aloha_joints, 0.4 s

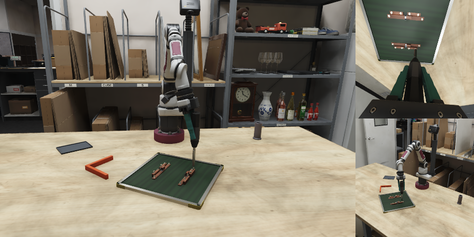R joints 1 25 104 7 51 -86, 427 54 926, 16 25 -96, -84 54 0, 33. Camera 1264 -126 1212, -96 13 -25, 13 99 2
[0.014, 0.428, 1.819, 0.129, 0.895, -1.501, 0.41]

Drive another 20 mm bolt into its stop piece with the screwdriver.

[0.014, 0.442, 1.827, 0.144, 0.870, -1.505, 0.02]
